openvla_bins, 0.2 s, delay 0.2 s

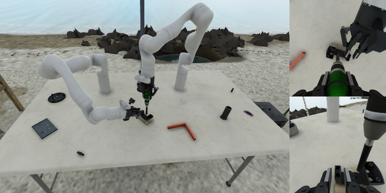R -41 95 946, 64 -1 77, 68 47 -57, 23. L 15 -5 853, -1 79 62, -87 -32 38, 30. Camera 741, 2 -78 -62

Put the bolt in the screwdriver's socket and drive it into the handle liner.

130 131 133 127 127 128 67 127 131 130 128 128 128 61
